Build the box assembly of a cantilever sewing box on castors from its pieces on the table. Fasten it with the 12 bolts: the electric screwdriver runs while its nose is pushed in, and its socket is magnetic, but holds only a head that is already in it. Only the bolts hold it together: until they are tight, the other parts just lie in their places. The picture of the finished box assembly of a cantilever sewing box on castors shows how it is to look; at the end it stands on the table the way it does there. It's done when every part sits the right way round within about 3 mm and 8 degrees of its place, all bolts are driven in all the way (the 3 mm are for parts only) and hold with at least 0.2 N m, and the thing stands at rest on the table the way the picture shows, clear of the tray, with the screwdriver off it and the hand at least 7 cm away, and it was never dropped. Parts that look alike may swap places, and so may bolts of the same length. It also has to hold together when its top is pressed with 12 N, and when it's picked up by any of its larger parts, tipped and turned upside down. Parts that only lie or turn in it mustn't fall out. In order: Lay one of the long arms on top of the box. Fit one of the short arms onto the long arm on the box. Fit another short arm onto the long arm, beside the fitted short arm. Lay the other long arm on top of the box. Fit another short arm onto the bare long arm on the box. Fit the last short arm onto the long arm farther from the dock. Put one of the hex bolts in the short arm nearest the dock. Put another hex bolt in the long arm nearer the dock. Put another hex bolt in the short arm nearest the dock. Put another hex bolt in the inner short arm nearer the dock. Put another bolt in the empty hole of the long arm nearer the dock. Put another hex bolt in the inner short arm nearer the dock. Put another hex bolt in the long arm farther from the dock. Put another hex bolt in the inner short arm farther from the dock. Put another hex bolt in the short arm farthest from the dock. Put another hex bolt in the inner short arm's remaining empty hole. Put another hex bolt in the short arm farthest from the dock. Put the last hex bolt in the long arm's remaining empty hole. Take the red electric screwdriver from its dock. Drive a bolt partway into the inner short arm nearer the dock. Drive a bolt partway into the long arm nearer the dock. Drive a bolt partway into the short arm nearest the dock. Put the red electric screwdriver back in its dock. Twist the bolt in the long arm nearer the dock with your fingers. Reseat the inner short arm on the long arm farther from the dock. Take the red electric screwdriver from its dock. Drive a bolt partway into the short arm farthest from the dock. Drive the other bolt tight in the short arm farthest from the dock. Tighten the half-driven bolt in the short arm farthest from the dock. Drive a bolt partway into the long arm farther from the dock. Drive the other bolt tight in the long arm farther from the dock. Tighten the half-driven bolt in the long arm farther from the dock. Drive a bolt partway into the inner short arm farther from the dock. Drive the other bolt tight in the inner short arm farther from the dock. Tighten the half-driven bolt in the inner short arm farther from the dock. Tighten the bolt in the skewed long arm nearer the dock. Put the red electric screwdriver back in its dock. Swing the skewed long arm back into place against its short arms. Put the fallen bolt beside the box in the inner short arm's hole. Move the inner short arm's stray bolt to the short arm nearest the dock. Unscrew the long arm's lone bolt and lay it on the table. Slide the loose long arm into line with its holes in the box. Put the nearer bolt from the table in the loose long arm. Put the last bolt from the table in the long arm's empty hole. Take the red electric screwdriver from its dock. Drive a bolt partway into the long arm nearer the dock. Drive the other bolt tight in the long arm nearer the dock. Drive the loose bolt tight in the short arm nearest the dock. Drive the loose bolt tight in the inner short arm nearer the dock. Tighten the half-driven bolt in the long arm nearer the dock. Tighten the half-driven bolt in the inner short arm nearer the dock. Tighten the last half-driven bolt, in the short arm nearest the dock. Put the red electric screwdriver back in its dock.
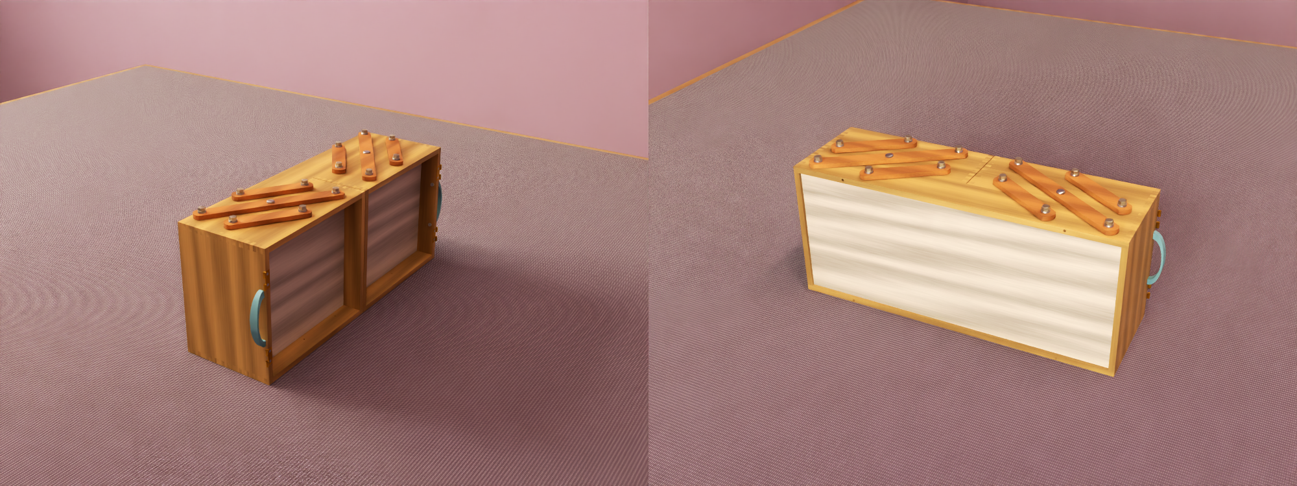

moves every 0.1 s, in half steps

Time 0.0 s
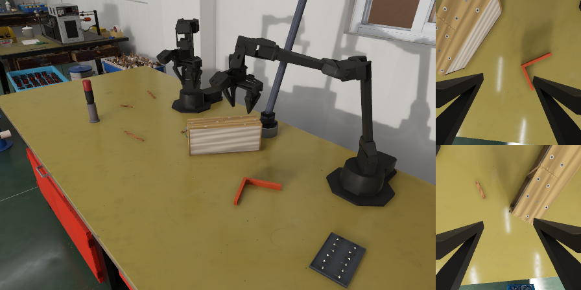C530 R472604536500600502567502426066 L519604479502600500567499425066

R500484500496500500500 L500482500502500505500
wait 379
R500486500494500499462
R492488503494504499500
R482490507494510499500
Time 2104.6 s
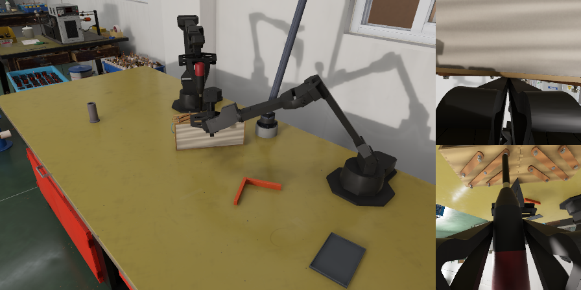C530 R484602539511570429598505521036 L496639533498540591400497499000

R501488498496500500500
R502490496
R505486494
R510482493495498498500
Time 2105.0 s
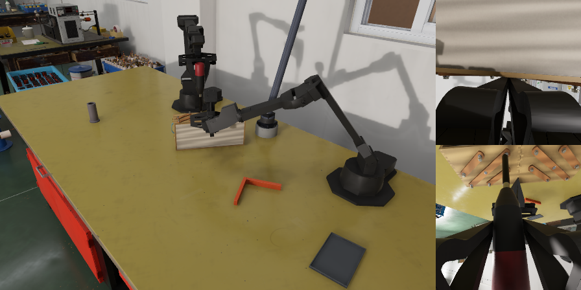C530 R483602539511570429598506520036 L496639533498540591400497499000

R510480493
R510478493
R510478493
R508476492
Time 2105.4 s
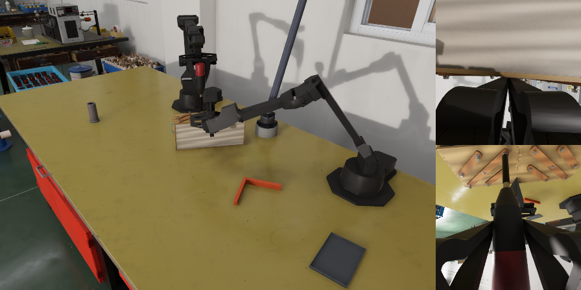C530 R484603539512570429598504521036 L496639533498540591400497499000

R508476492
hold
R508476492
hold
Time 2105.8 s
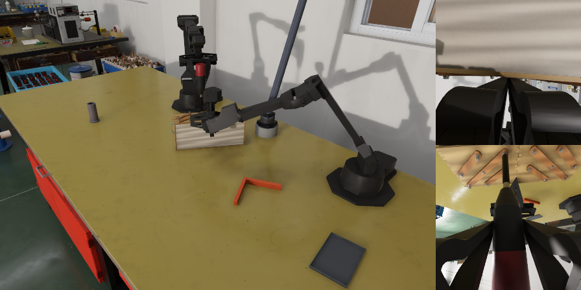C530 R484603539512570429598505521036 L496639533498540591400497499000

R508474492
R506476492494498499500
R501480494494500499500
R498484495
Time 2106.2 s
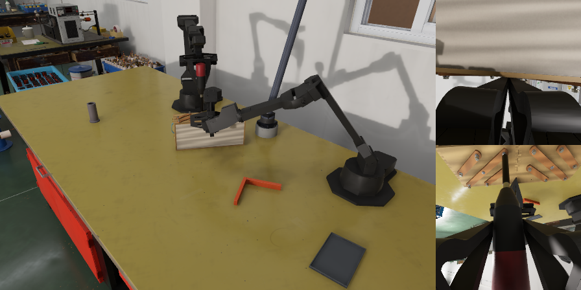C530 R485603538512570430598505521036 L496639533498540591400497499000

R502486496496498500500
R504486495
hold
hold
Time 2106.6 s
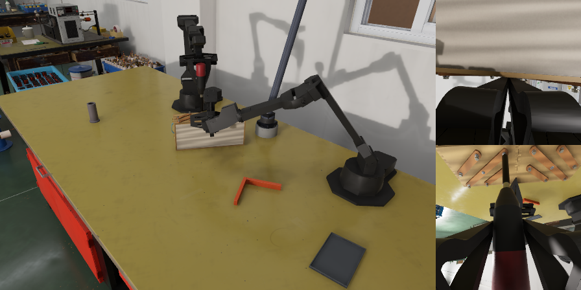C530 R485603538512570430598505522036 L496639533498540591400497499000

R498486495496500500500
R494484495496502500500
hold
R492486494
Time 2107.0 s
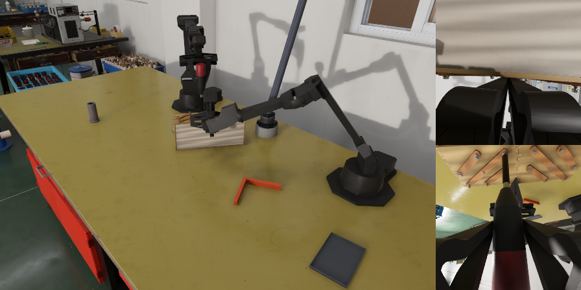C530 R485603538512570430598505522036 L496639533498540591400497499000

hold
R494486495
R497486497496500500500
R502486496
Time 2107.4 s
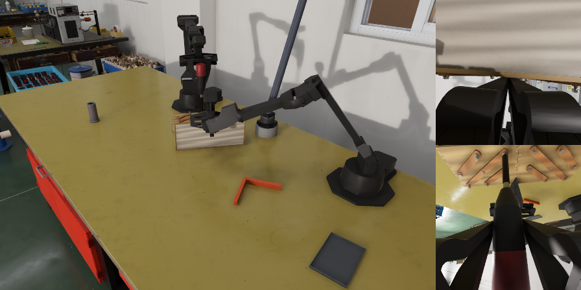C530 R485603538512570430598505522036 L496639533498540591400497499000

hold
R503486497
hold
R502486496
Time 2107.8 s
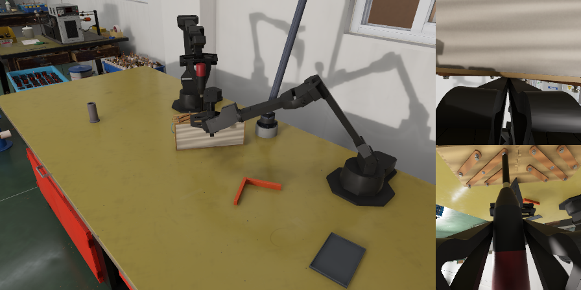C530 R485603538512570429598505521036 L496639533498540591400497499000

hold
hold
hold
hold
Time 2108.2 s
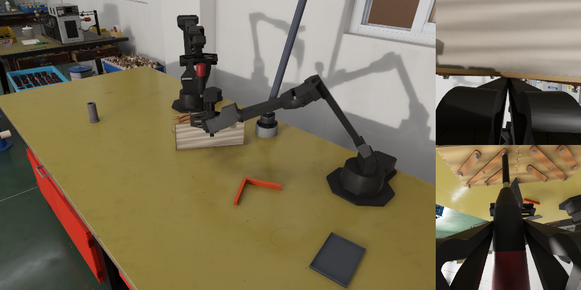C530 R485603538512570429598505521036 L496639533498540591400497499000

hold
hold
hold
hold
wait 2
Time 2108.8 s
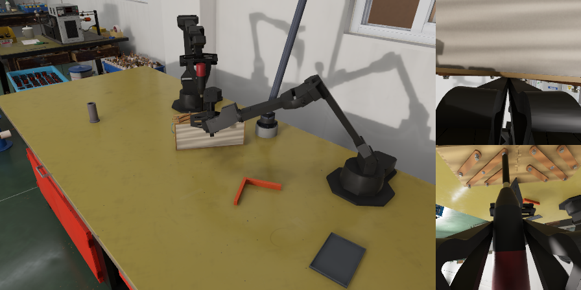C530 R485603538512570429598505521036 L496639533498540591400497499000

R499488497
R495490498496502498500
R492490499
R491486500
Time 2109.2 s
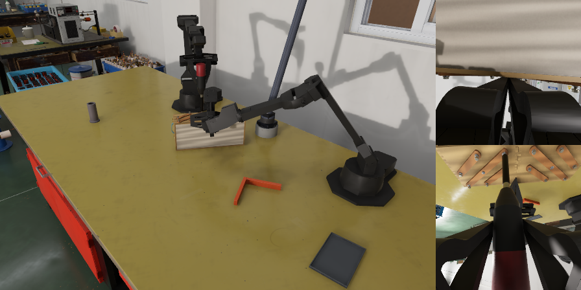C530 R485603538512570429598505521036 L496639533498540591400496499000

R491484500494502499500
R491484500
R494486499
R497486497496500500500
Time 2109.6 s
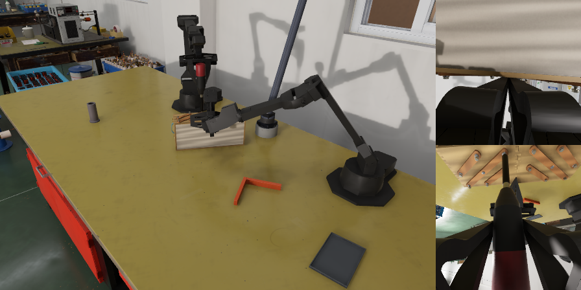C530 R484603538512570429598504521036 L496639533498540591400496499000

R495486496
R492486494
R493486497
R496484500
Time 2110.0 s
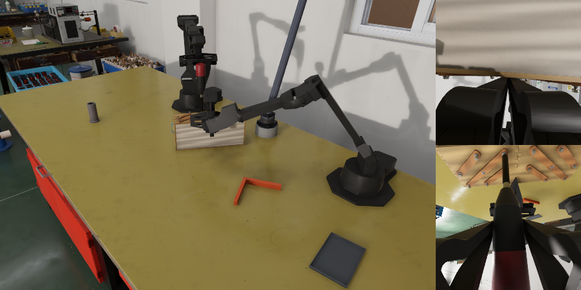C530 R485603538512570429598504521036 L496639533498540591400496499000

R498484504
R498484504495500502500
R502482501
R504478495
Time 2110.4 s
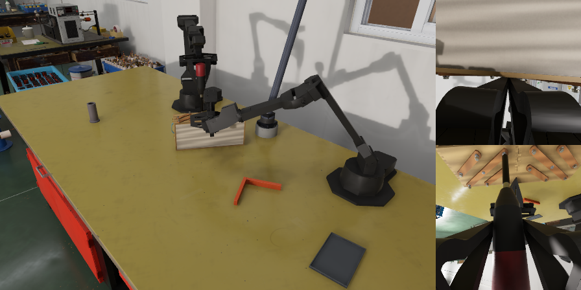C530 R484603538512570429598505521036 L496639533498540591400496499000

R505478494
R503478493
R500478491
R495478491494502499500
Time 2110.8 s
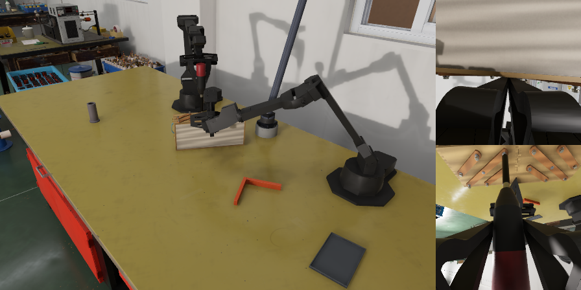C530 R485603538511570429598505521036 L496639533498540591400496499000

R493478490
R491478490
R490480493
R490482498
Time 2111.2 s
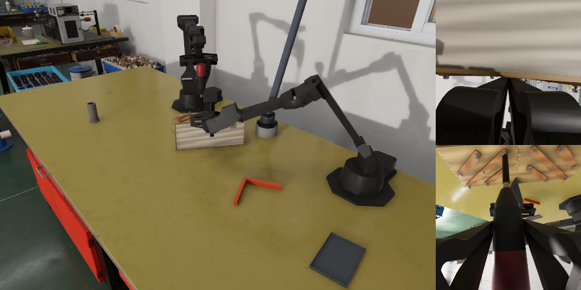C530 R485603538511570430598505521036 L496639533498540591400496499000

R493484501
R497484503494500499500
R500484500
R502486496
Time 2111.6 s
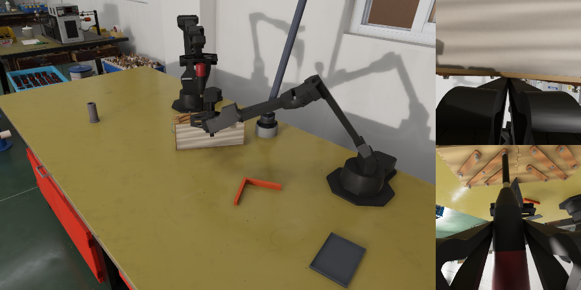C530 R485603538512570429598505521036 L496639533498540591400496499000

R502486496496500500500
hold
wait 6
R500486496
R495484498
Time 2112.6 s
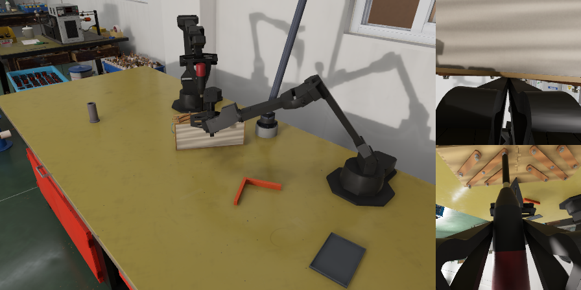C530 R485603538511570429598505521036 L496639533498540591400496499000

R490482502494502499500
R488482501
R488482501494504499500
R487482501
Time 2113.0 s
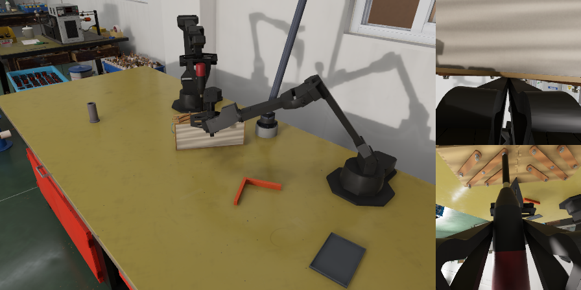C530 R484603539511570429598505521036 L496639533498540591400496499000

hold
R494484499
R497486497496500500500
R495486496496502500500
R492486494
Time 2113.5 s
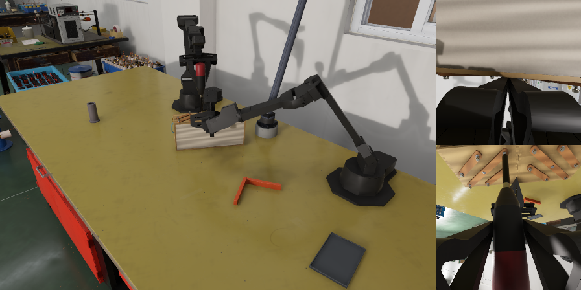C530 R484603539511569429598505520036 L496639533498540591400496499000

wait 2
R495486496496500500500
R499486497
R501486498
R501486498496498500500
R503486499
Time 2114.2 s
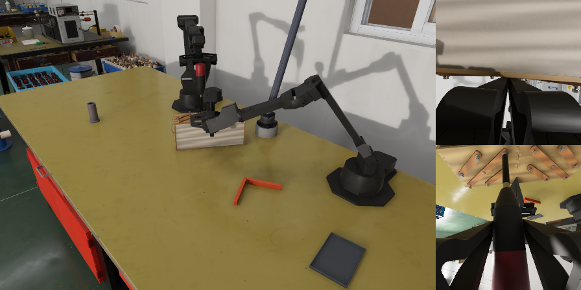C530 R484603539511569429598505520036 L496639533498540591400496499000

R501486498
R496486498496502500500
R493484497
hold
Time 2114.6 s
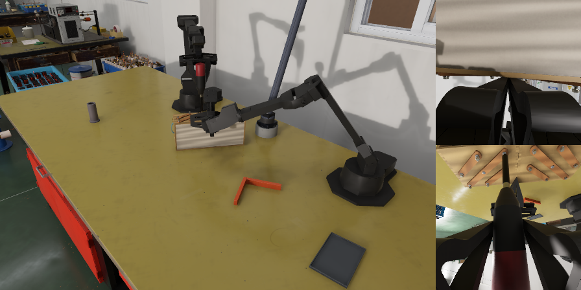C530 R484603539511569429598505520036 L496639533498540591400496499000

R493486497
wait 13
R492486499496502500500
R489486500
hold
hold
R488488497496502500500
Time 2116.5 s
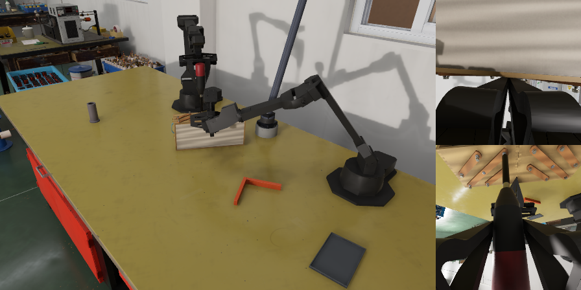C530 R484603539511569429598504520036 L496639533498540591400496499000

R489488495
hold
R491488496496502500500
R494488499
R497488503496500500500
R498486505
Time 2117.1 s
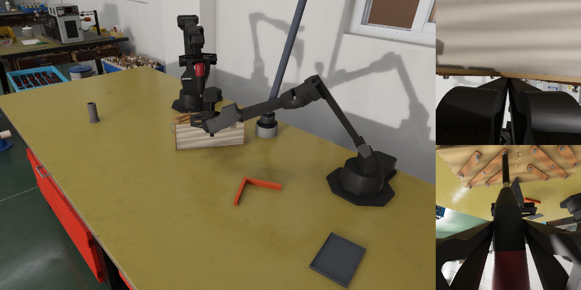C530 R484603538511569429598504519036 L496639533498540591400496499000

R498486504
R500482500
R502480496
R502480495493498501500
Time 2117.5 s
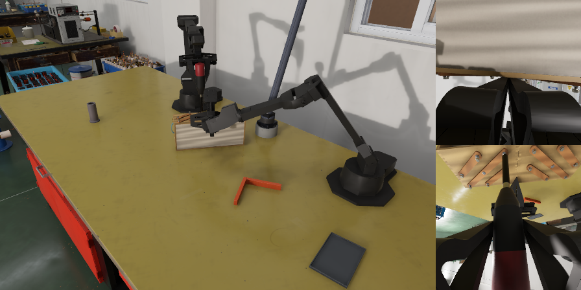C530 R484603539511569429598504519036 L496639533498540591400496499000

hold
R499480493494500499500
R495480491494502499500
hold
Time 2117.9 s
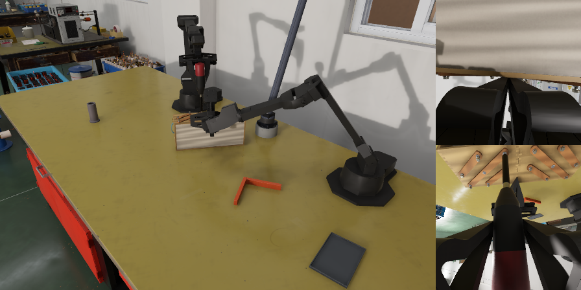C530 R484603539511569429598504519036 L496639533498540591400496499000

R494480493
R493484497496502500500
R493486501
R497486503
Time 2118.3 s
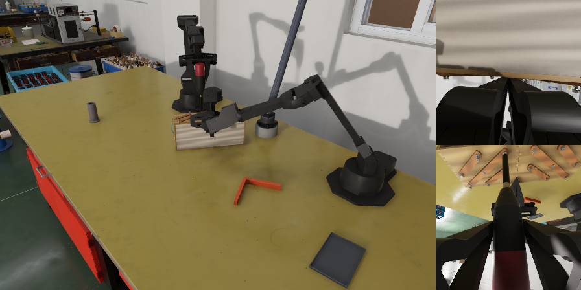C530 R484603539511569429598504519036 L496639533498540591400496499000

R499486502496500500500
R502486501
R503488499
hold
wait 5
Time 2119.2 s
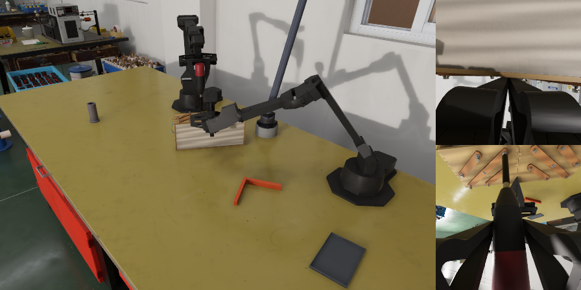C530 R484603539511569429598504519036 L496639533498540591400496499000

hold
R501486498
R503476497494498499500
R504460495490498498500
R502450495489498500500
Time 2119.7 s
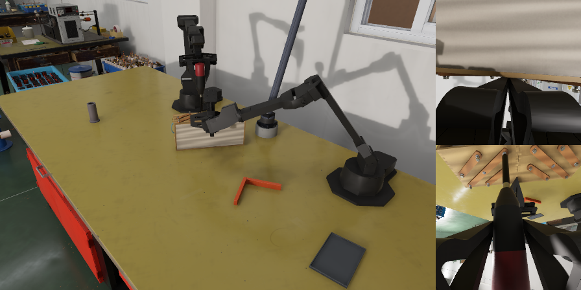C530 R484603539511569429598504519036 L496639533498540591400496499000

R498440495
R496438494487498501500
R496442494
hold
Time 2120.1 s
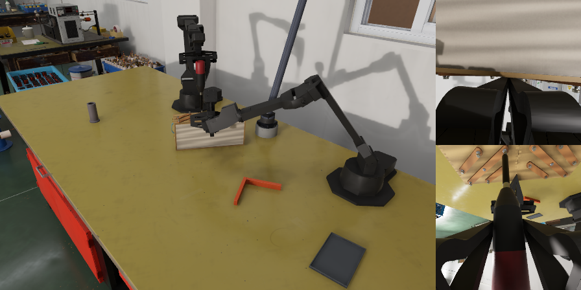C530 R484600538511569429598505520036 L496639533498540591400496499000

R495450496
hold
hold
hold
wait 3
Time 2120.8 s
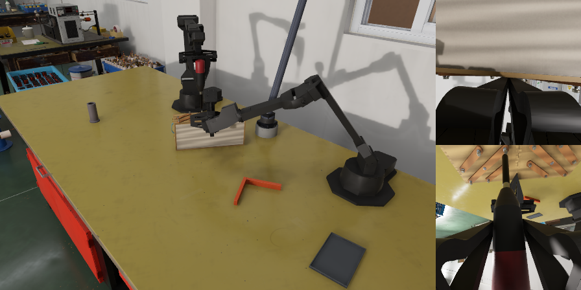C530 R484600538511569429598505520036 L496639533498540591400496499000

hold
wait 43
R502468496490500498500
R508480497492498499500
R512488499494498499500
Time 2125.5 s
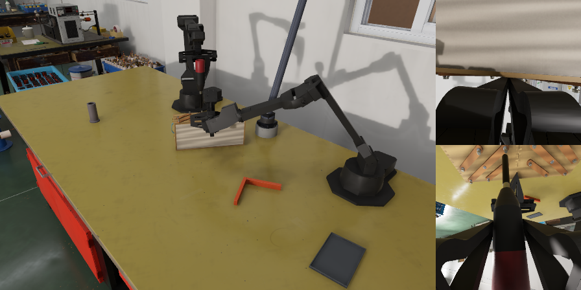C530 R484599538511569428598505520036 L496639533498540591400496499000

R512492499
R511494500
R507492499
R503492497
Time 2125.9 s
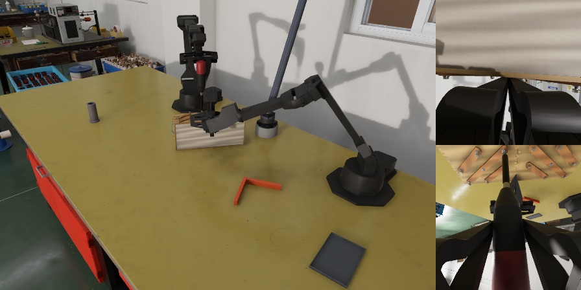C530 R485601539511569429598506521036 L496639533498540591400496499000

R503490497
R503490497
R504490495
R504490495
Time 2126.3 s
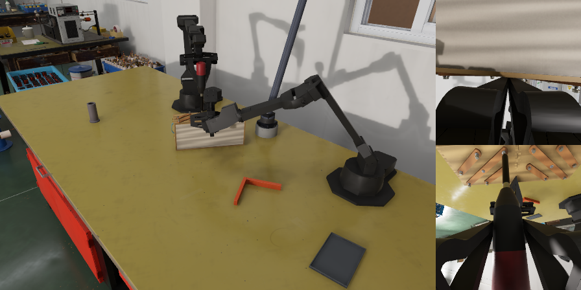C530 R485602539511569429598506521036 L496639533498540591400496499000

R504490495
R503488497495500498500
R503488497
hold
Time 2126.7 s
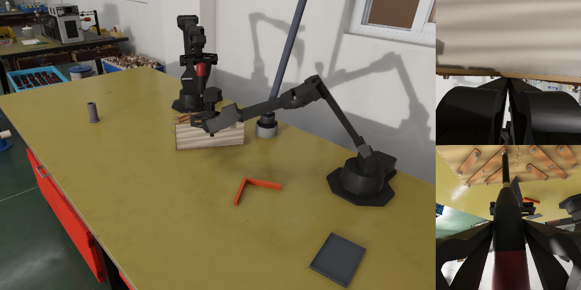C530 R485602538512569428598506521036 L496639533498540591400496499000

hold
hold
hold
hold
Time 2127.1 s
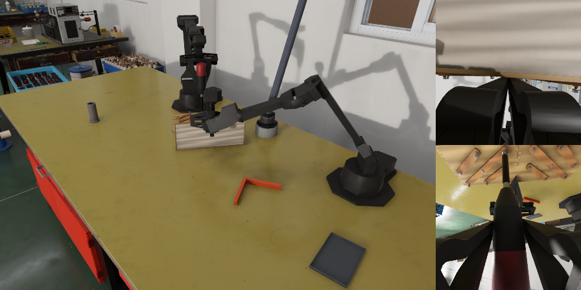C530 R485602538512569428598505521036 L496639533498540591400496499000

hold
hold
hold
R503484499495500498500
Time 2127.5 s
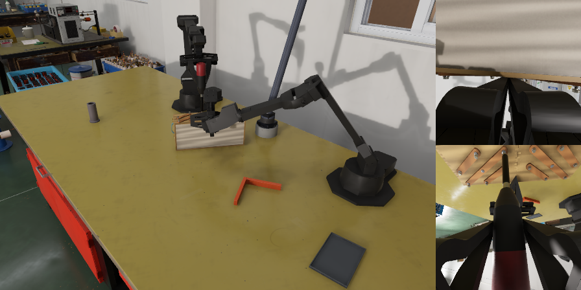C530 R485602538512569428598505521036 L496639533498540591400496499000

R502474495
R503466493492500499500
R500458491
R499452488
